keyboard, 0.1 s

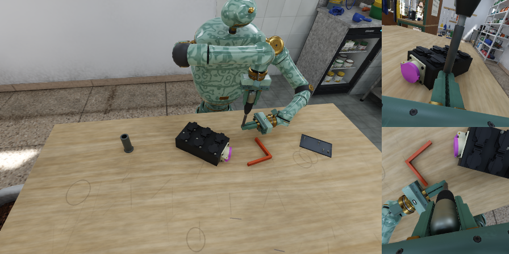R 259 531 666, 0 100 -5, -100 0 5, 34. L 268 693 668, -97 9 -21, -21 0 98, 3. Base. Camera 797, 0 72 69, 100 -1 0

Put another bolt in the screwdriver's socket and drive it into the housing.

R> x10
